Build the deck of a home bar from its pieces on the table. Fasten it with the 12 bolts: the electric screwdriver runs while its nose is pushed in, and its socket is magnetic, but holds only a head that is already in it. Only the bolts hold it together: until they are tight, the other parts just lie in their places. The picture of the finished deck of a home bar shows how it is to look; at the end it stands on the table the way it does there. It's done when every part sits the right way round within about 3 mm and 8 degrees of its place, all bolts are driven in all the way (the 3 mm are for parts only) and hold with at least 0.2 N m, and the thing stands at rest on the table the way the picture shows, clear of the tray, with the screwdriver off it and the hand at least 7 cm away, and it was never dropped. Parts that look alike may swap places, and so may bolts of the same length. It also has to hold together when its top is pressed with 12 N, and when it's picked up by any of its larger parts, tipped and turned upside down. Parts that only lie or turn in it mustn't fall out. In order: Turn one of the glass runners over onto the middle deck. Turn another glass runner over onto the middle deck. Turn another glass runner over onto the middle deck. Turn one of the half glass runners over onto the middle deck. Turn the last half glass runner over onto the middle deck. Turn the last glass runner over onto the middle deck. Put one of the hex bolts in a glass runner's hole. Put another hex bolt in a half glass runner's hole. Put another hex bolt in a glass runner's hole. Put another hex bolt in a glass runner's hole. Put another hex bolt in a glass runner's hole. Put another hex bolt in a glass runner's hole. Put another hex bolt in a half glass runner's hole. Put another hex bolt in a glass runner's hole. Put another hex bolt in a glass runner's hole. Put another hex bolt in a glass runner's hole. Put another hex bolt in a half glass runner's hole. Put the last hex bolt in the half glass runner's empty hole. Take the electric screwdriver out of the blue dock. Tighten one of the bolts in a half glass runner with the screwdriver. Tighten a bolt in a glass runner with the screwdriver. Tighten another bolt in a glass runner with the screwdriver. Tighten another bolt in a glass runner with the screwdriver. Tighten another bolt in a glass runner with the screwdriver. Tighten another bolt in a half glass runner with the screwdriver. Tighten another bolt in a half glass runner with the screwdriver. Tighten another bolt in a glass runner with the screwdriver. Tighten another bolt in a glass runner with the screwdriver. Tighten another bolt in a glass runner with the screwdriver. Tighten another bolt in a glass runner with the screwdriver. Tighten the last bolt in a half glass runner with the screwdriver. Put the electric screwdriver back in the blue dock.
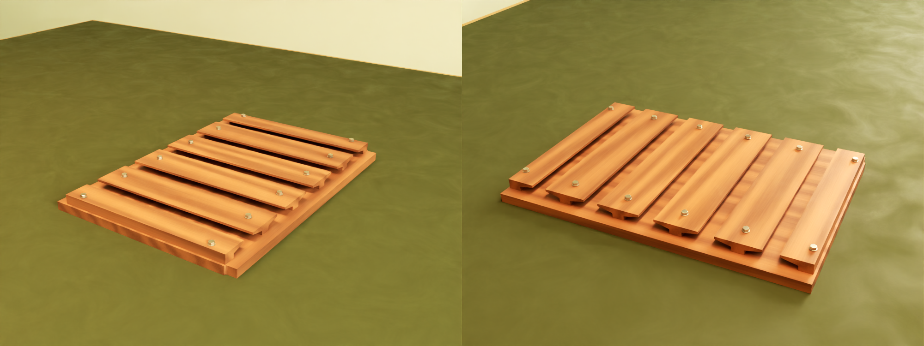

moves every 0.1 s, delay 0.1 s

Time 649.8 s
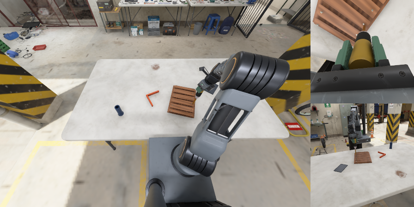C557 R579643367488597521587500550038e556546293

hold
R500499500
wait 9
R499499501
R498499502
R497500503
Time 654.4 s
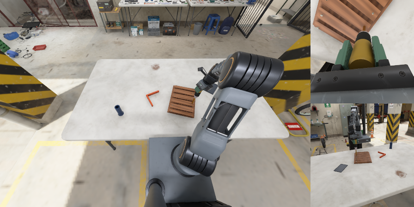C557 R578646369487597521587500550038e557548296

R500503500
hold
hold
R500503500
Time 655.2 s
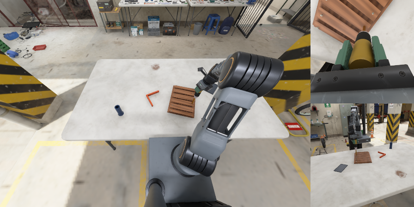C557 R578646369487597521586500550038e557548296

hold
R500503500
hold
R500504500
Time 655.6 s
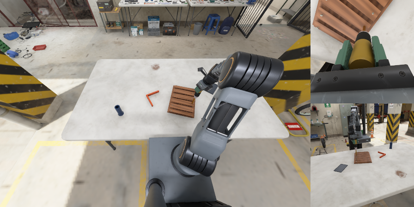C557 R578646369487597521586500550038e557548296

hold
hold
hold
hold
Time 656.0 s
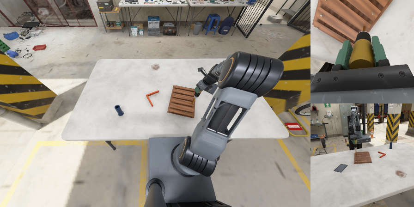C557 R578646369487597521586500550038e557548296

hold
hold
hold
R500503500
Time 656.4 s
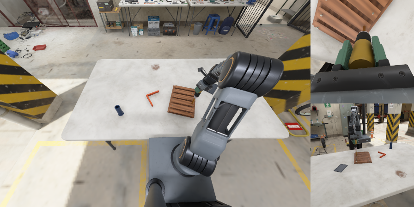C557 R578646369487597521586500550038e557548296

hold
hold
R500503500
hold
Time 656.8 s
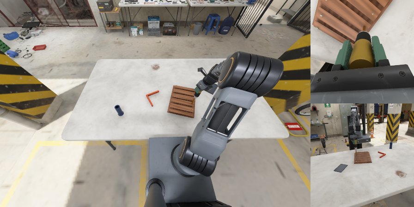C557 R578646369487597521586500550038e557548296

hold
R500503500
hold
hold
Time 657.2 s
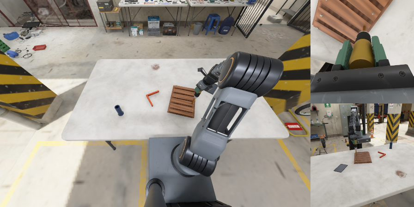C557 R578646369487597521586500550038e557548296

R500503501
hold
hold
R500503500
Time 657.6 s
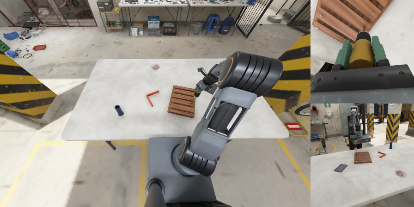C557 R578647369487597521586501550038e557548296

hold
R500503500
R500503500
hold
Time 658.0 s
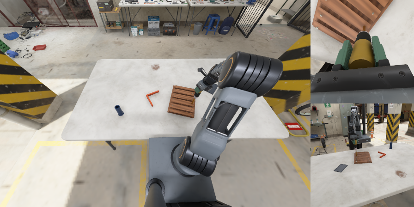C557 R578647369487597521586500550038e557548296

hold
R500503501
hold
hold
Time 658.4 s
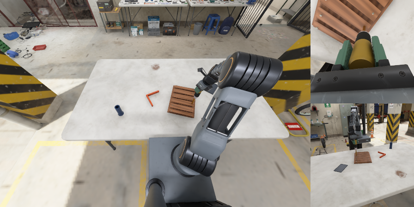C557 R578647369487597521586501550038e557548296

R500503500
hold
R500503500
R500503500
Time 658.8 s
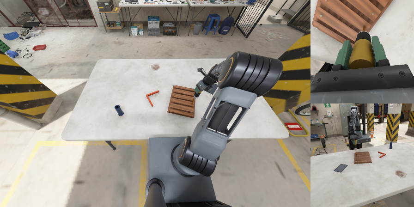C557 R578647369487597521586500550038e557548296

hold
hold
R500503500
hold
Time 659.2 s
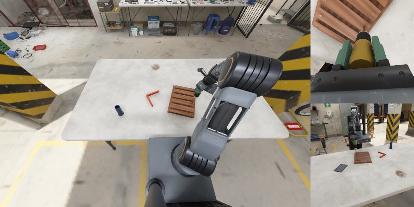C557 R578647369487597521586500550038e557548296

hold
R500503500
hold
hold
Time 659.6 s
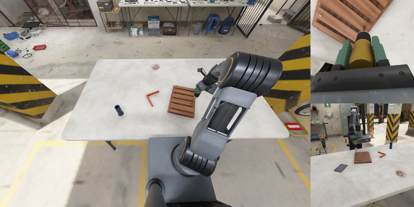C557 R578647369487597521586500550038e557548296

R500503500
hold
hold
hold
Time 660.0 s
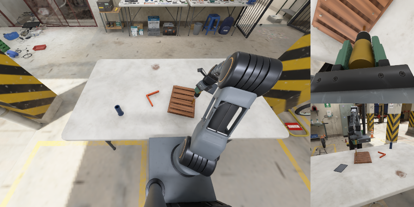C557 R578647369487597521586500550038e557548296

hold
hold
hold
hold
hold
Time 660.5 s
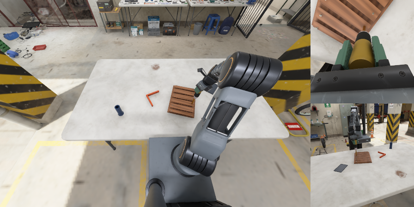C557 R578647369487597521586500550038e557548296

hold
hold
hold
hold
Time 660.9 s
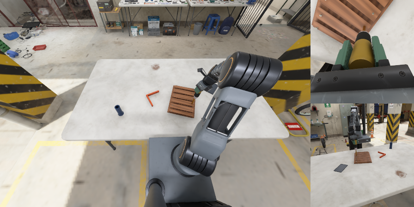C557 R578647369487597521586500550038e557548296

R500500500
R502498502499500501500
R511499508496500506500
R522502514493500512500
R527504515491500516500
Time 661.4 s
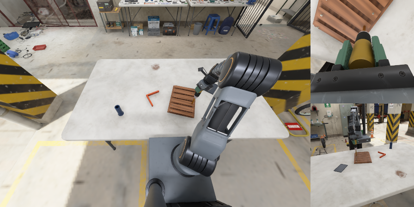C557 R579647370486597520586502550038e559550298

R528505515492501515500
R526506515492501514500
R525506514493500513500
R516502508496500508500
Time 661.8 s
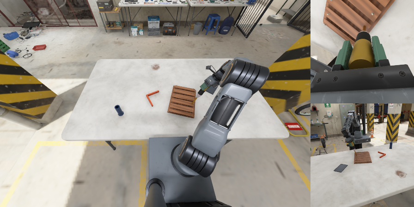C557 R590649377461592504582533547038e571564309

R506497501499500503500
R502493496
R504494493
hold
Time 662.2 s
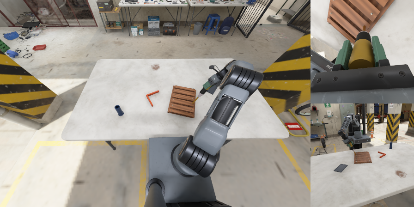C557 R595649378454589501579541546038e576570312

hold
hold
hold
hold
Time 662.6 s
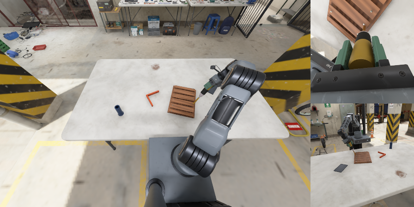C557 R595648377454589501579540546038e576569311

hold
hold
hold
hold
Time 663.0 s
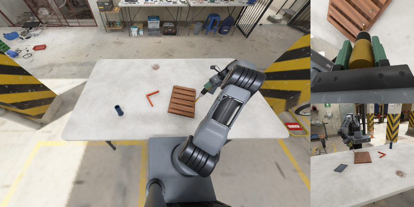C557 R595648377454589501579540546038e576569311

hold
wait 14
R500497500
R496488501502500496500
R490479503505500491500
